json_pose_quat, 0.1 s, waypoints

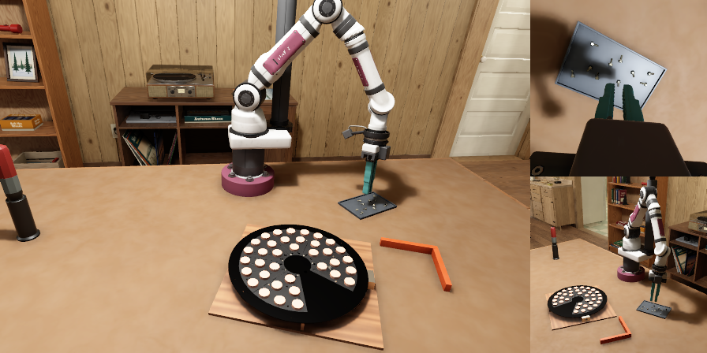R 160 333 57, 13 -2 -99, 67 -73 10, 10. Camera 951 -117 520, -88 16 -46, 16 99 4
{"arm": {"position": [0.160, 0.333, 0.057], "rotation": [0.033, 0.929, 0.365, 0.055], "gripper": 0.010}}

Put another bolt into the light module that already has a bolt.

{"arm": {"position": [0.140, 0.350, 0.043], "rotation": [-0.017, 0.947, 0.317, 0.057]}}
